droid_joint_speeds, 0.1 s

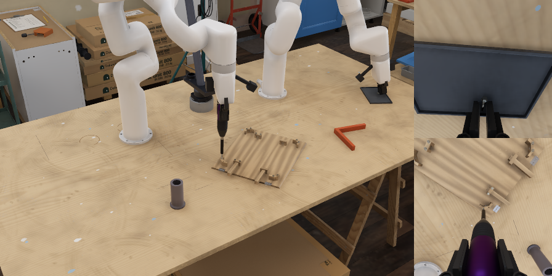R joints 20 -18 8 137 3 61 -41, 389 -156 214, 0 0 -100, 91 -40 0, 35. L joints -58 16 0 140 -12 9 -162, 324 726 31, 11 23 -97, -90 44 0, 8. Camera 1516 -924 983, -71 45 -54, 53 85 0

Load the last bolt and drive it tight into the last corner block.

[0.00, 0.00, 0.00, 0.03, 0.00, -0.03, 0.00, 0.99, 0.00, 0.00, 0.00, 0.00, 0.00, 0.00, 0.00, 0.90]
